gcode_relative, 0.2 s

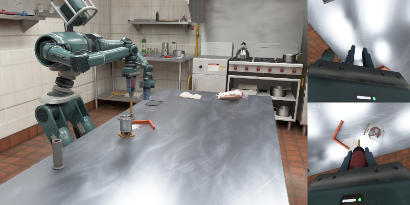R 469 -111 234, 2 -1 -100, -12 -99 0, 36. L 387 345 81, 4 -25 -97, 88 -45 15, 22. Base. Camera 1095 -1598 553, -31 92 -24, 95 32 1

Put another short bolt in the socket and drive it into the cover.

T1 G91 G1 X0.0 Y0.0 Z0.0 A0.0 B0.0 C0.0 S0.0
T2 G91 G1 X-7.2 Y45.2 Z1.4 A5.4 B3.0 C13.7 S16.1
